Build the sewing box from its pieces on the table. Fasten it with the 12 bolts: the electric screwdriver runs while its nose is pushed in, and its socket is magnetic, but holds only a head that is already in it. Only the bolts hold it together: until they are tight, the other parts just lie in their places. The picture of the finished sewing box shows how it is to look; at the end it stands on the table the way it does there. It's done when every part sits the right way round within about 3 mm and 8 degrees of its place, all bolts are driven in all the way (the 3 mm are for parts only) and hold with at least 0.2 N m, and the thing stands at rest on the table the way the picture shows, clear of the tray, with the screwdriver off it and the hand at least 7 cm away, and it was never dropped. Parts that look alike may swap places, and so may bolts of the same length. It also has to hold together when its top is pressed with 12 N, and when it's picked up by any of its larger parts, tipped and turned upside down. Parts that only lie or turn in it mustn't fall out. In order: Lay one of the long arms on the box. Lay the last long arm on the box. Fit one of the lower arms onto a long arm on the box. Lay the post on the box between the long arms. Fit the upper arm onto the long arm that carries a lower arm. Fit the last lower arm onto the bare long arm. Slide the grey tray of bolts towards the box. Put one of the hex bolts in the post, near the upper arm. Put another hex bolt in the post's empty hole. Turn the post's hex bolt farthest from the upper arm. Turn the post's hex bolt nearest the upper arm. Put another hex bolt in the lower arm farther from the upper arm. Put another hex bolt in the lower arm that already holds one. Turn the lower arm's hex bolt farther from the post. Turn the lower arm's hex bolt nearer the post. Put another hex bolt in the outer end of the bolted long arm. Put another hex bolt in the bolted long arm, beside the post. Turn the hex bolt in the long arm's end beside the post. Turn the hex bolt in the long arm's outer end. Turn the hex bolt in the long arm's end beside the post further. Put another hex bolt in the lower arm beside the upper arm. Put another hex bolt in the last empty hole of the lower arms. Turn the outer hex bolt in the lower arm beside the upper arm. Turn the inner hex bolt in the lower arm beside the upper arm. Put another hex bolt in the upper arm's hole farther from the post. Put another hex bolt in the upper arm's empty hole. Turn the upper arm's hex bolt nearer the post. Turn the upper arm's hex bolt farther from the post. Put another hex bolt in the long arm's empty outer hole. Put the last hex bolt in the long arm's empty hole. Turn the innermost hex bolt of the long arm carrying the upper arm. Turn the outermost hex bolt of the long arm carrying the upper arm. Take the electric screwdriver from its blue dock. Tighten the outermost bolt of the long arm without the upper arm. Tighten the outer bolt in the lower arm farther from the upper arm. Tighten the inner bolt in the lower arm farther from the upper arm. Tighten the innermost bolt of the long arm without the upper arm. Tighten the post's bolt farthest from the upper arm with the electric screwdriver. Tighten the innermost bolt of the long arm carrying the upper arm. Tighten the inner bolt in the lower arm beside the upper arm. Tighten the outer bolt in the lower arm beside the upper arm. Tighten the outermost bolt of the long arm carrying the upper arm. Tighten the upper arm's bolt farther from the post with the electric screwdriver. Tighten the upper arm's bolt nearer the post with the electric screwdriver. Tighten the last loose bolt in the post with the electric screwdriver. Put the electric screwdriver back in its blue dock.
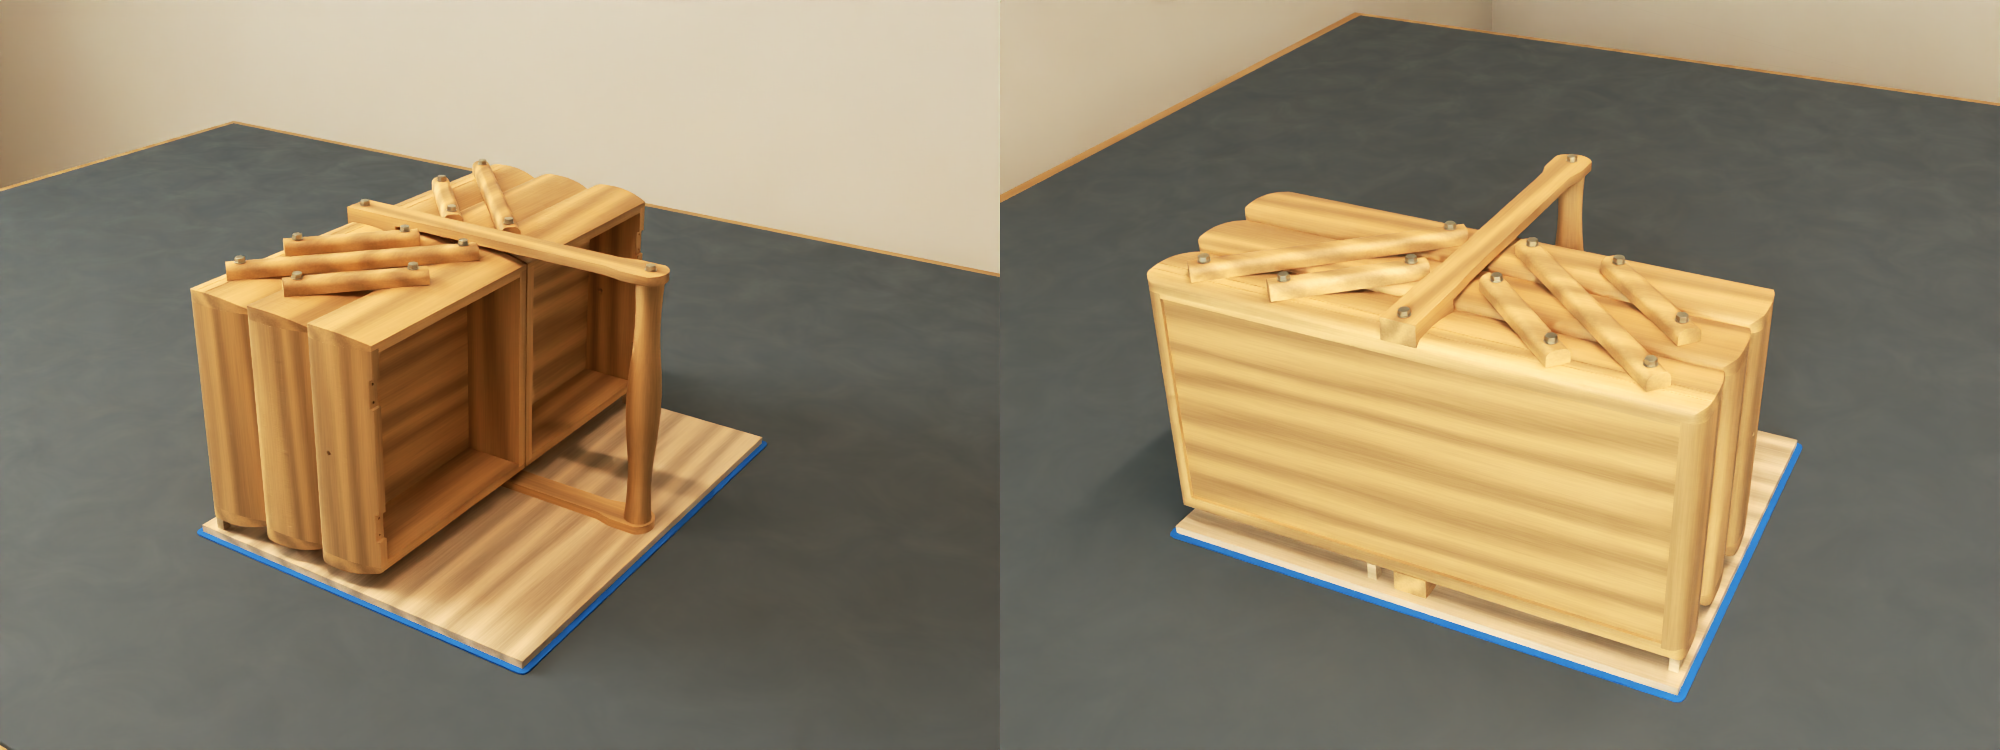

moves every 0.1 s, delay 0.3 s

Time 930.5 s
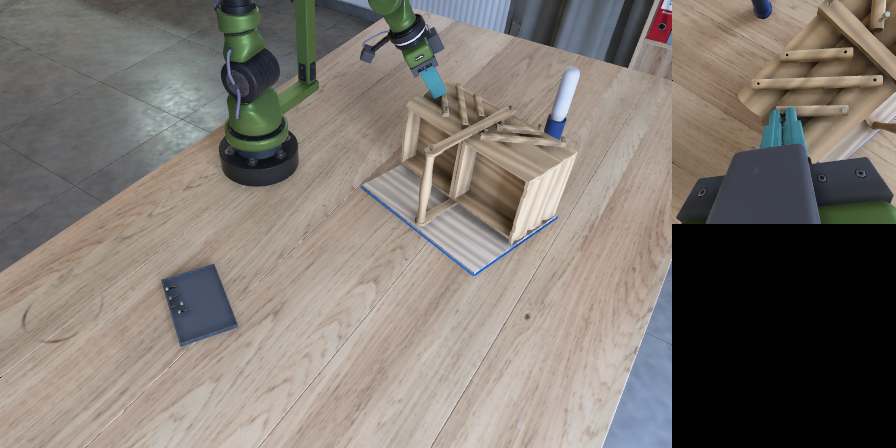C544 R552648501550586505508500400006e455561506

hold
hold
hold
hold
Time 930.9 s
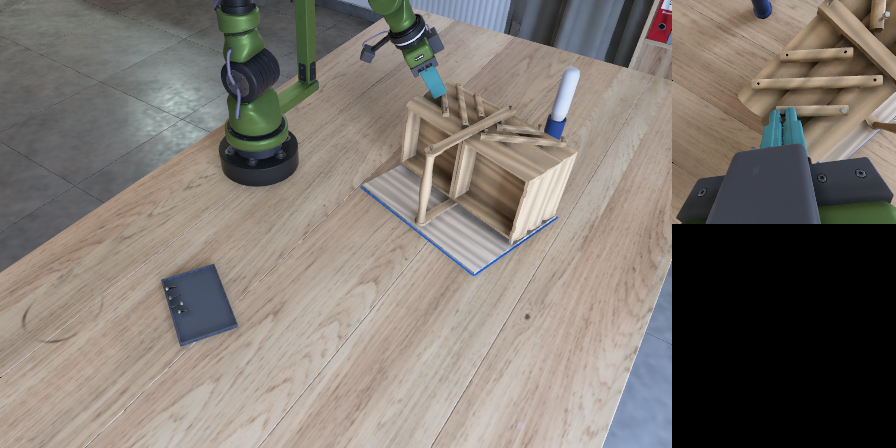C544 R552648501550586505508500400006e455561506

hold
hold
hold
R500500499500500500514
